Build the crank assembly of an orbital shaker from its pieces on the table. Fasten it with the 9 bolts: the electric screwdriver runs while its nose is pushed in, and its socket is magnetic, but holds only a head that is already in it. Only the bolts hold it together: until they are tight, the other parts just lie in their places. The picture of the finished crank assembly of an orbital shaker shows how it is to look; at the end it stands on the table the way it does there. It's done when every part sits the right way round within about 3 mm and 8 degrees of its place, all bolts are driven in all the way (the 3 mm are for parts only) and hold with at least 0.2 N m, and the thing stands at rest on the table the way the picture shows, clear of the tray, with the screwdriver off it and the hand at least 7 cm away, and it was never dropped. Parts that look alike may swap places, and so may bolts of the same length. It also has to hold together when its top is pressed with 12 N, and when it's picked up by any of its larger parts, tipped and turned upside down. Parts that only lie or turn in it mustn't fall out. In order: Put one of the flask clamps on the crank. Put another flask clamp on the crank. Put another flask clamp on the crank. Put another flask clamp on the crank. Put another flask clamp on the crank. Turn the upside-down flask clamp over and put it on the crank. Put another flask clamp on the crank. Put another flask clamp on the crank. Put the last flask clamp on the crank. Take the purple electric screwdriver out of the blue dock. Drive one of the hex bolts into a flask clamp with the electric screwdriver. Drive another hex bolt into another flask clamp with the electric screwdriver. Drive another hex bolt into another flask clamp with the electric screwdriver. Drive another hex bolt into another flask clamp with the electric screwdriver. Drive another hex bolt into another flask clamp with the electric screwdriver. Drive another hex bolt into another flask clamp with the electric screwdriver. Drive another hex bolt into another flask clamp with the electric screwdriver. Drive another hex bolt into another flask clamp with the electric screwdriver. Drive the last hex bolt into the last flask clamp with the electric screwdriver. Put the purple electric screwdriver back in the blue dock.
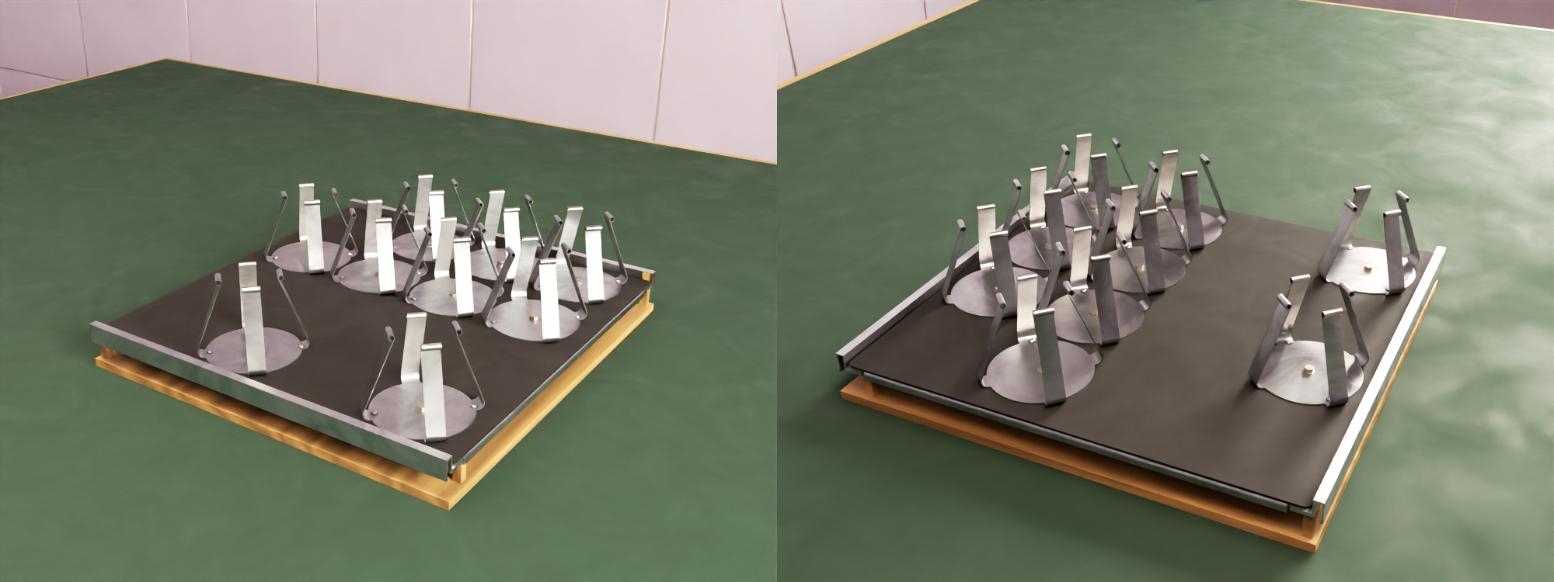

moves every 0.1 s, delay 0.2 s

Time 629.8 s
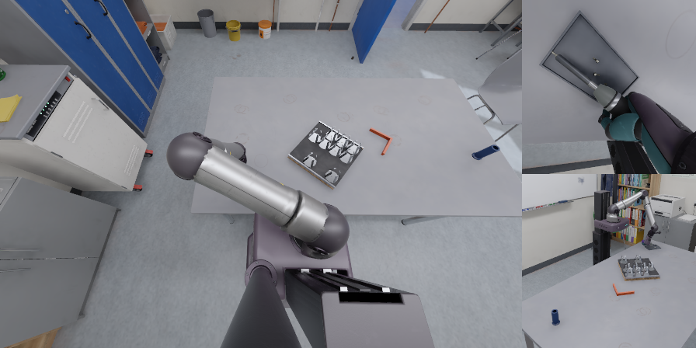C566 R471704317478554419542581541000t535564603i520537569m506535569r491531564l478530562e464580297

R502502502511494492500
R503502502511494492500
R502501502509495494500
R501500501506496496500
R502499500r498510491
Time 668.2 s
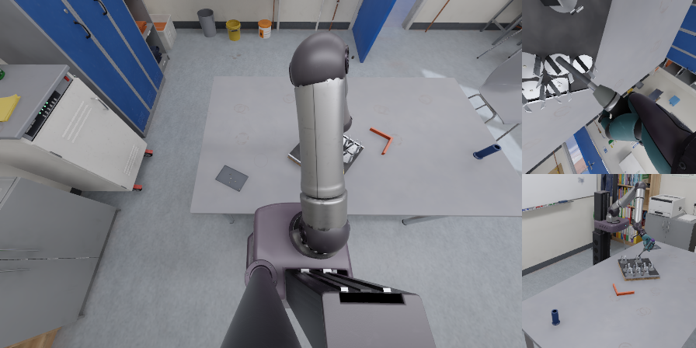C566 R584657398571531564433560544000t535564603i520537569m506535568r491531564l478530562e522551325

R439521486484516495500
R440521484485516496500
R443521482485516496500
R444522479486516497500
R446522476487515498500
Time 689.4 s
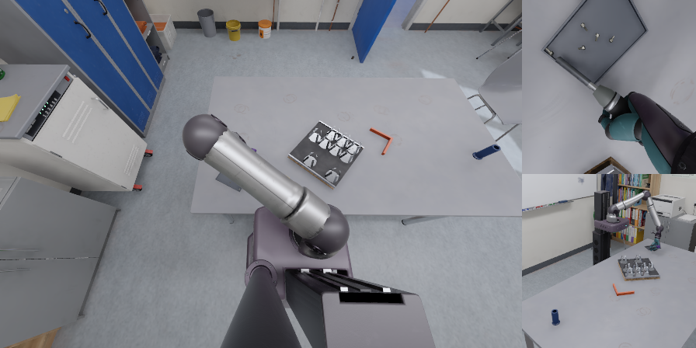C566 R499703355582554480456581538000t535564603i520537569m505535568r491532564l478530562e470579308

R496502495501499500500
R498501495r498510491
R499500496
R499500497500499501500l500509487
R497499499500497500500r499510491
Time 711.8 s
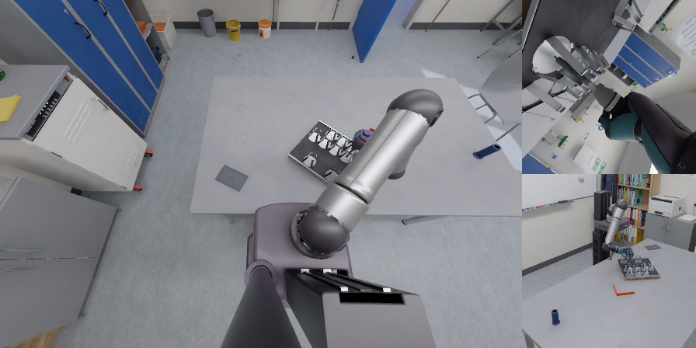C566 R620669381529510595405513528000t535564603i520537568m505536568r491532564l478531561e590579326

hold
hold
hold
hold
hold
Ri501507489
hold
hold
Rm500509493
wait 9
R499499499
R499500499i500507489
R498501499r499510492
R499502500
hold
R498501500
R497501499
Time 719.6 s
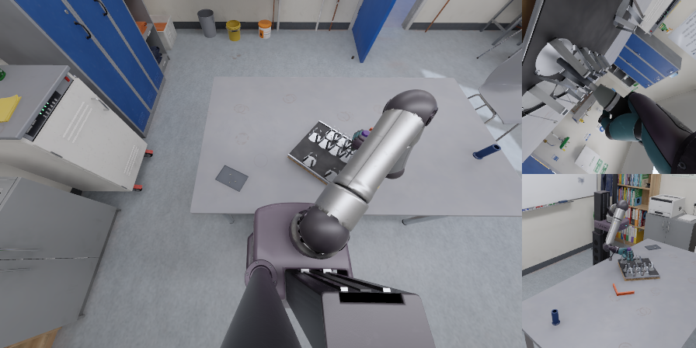C566 R620671382529512595405513527000t535564603i520537568m506536568r491532564l478531561e589581327

hold
hold
R499502499r499510491
hold
hold
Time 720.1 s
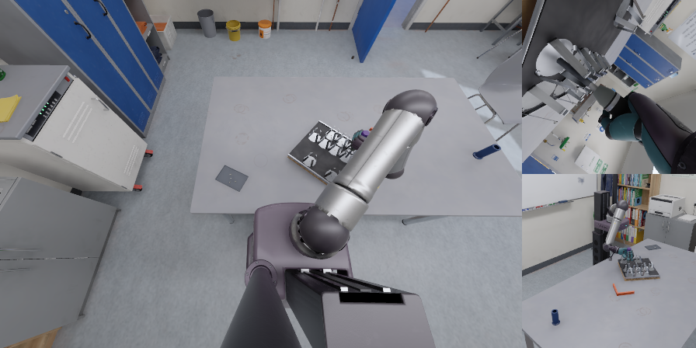C566 R619671382529511595405513527000t535564603i520537568m506536568r491532564l478531561e589581328

hold
R500502499
hold
Rm499509492
hold
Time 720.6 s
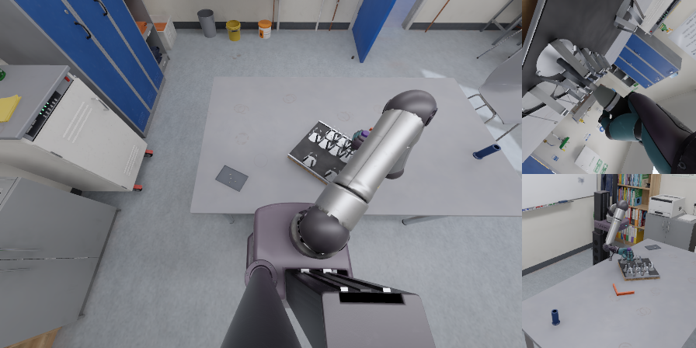C566 R619671382529511595405513527000t535564603i520537568m506536568r491532564l478531561e589581328

R499502499
hold
hold
hold
R499502499m500509493
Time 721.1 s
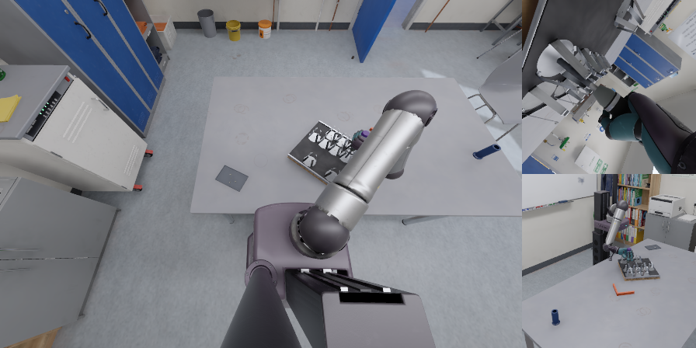C566 R620671382529511595405513527000t535564603i520537568m505535568r491532564l478531561e589581328

Rl500508487
hold
hold
R500502499
hold
hold
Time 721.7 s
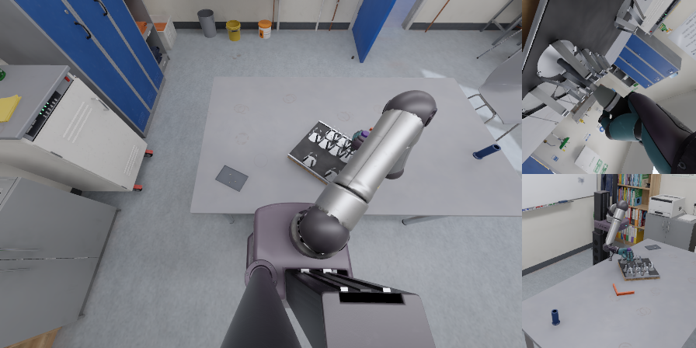C566 R620671382529512595405513527000t535564603i520537568m505536568r491532564l478531561e589581328

hold
Rm501509492
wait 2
R499502499
Re498507505
hold
Rm500509493
hold
R499500499
R499498498
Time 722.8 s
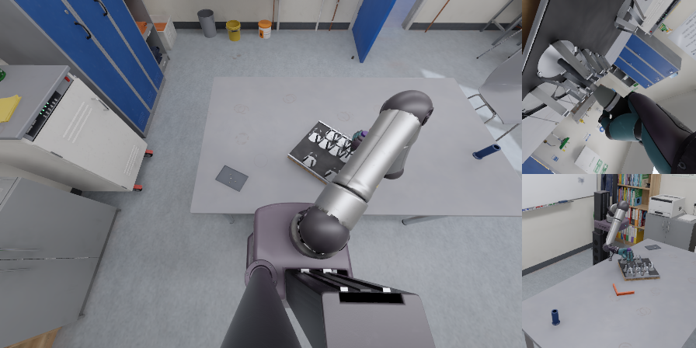C566 R619672382529512595405513527000t535564603i520537568m506535568r491532564l478531561e588582329

R499495497m499509493l501509487
R499491497
R499488497
R499484497
R499486498
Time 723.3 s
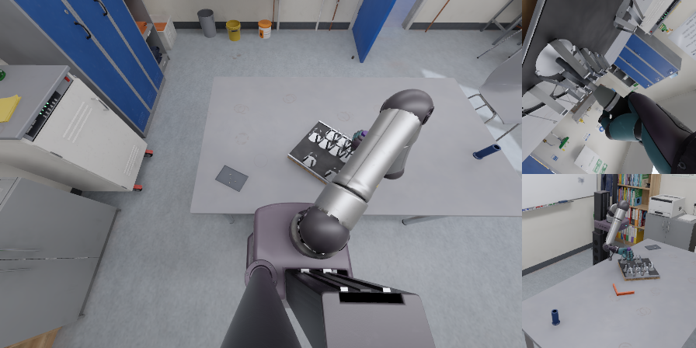C566 R619670381529511595405513527000t535564603i520537568m505536568r491532564l478531561e588581328

R499491499
hold
Rm500509492
hold
hold
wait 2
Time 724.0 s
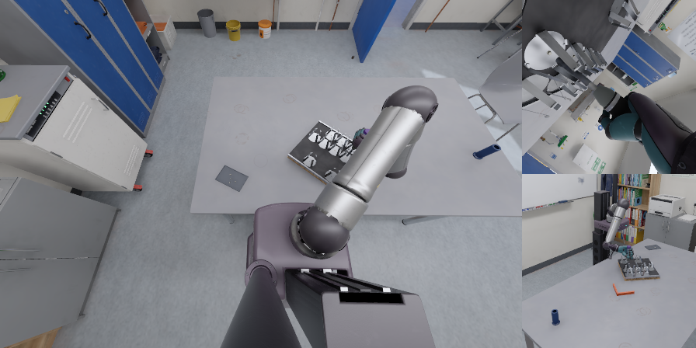C566 R619667381529510595405513528000t535564603i520537568m505535568r491532564l478531561e587578328

hold
hold
hold
hold
hold
hold
Rl500508487
hold
hold
hold
hold
hold
hold
hold
hold
Ri500507489
hold
Rm501509493
hold
hold
hold
Rm500509493
hold
hold
Ri501507489
Rm499509493
hold
hold
hold
Rm500509492
hold
Rl501509487
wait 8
R499497499
R499492499
R498484499
R499470499
R498459499499501500500
R493456500497504499500l500508487
R484460502494508497500m500509493
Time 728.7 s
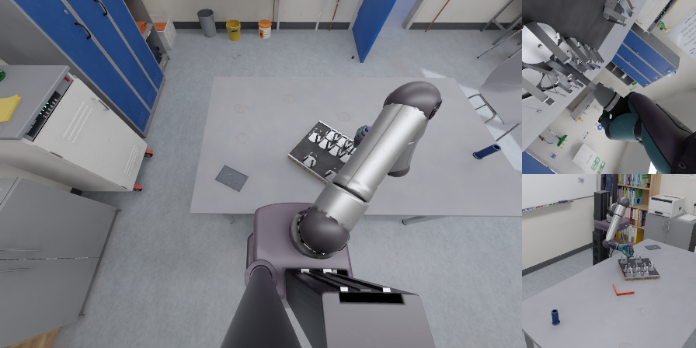C566 R619661381529510595405513528000t535564603i520537568m505535568r491532564l478531561e585575327

R470473506488515495500
R457488509482522493500
R448502509478528493500
R444511507475531494500
R444516503474533496500
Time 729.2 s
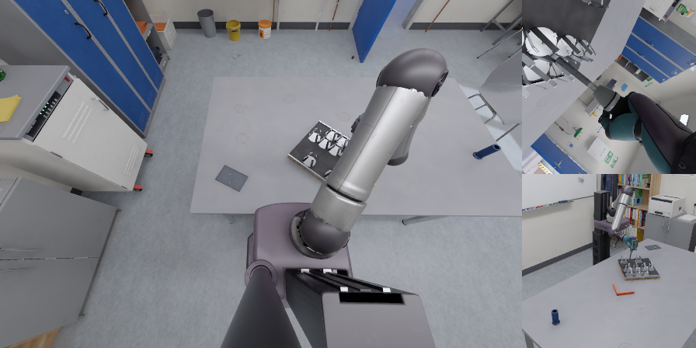C566 R610650384546520586412523542000t535564603i520537568m506536568r491532564l478531561e569556324

R446518499474534498500
R447520494474535501500r498510492
R448521490475535503500
R448523486476535506500
R447524483478536508500r499510492
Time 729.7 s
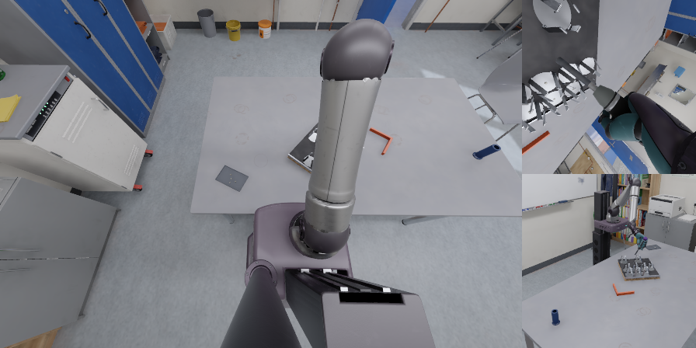C566 R591657384579540546439546565000t535564603i520537568m506536568r491532564l478531561e536544319

R446524478480536509500
R446524474483536509500
R447523471485535509500
R450523469487533510500l501509488
R453522468489532510500
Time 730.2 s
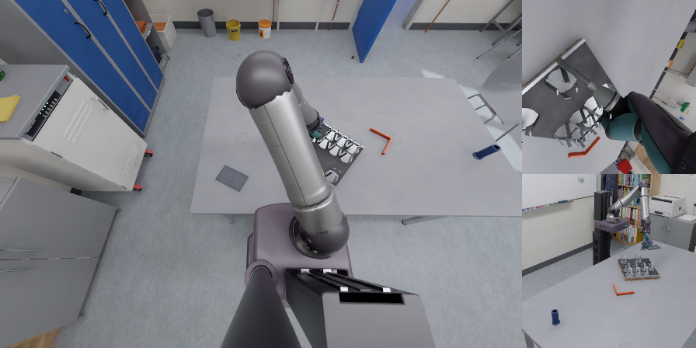C566 R571668373583555491468561572000t535564603i520537568m506536568r491532563l478531561e501553318

R455522467491530510500
R456522466493529509500
R454522465494528509500
R454521464495527508500
R454519464496526508500
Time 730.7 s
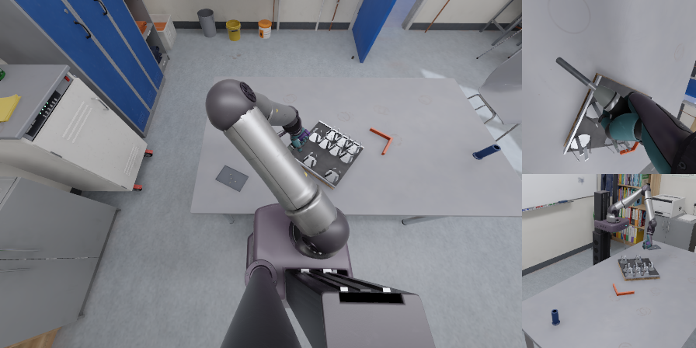C566 R551677359563560451491568573000t535564603i520537568m506536568r491532563l478531561e486564315

R453518464497525508500e486507488
R452517463498525507500
R452517464499525507500l500508488
R452517464499524506500
R452518465500524505500
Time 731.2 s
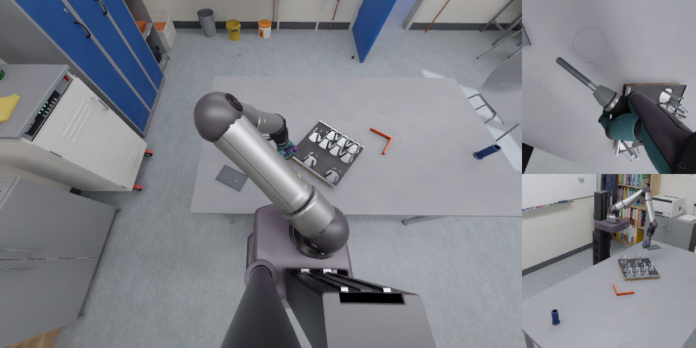C566 R530685344535563430510572569000t535564603i520537568m506536568r491532563l478531561e479568311

R451518464500523505500
R450517464501523504500
R450516466501523504500m499509493e485503480
R451516468501522503500
R454518471501521503500
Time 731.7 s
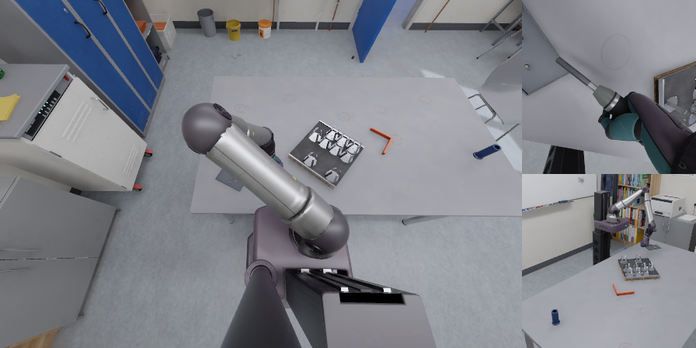C566 R508693330507564423527573563000t535564603i520537568m506536568r491532563l478531561e474569305

R463519478501516502500
R473520485500511501500
R485517493500506501500r500510492
R492513497m500509493
R498507499
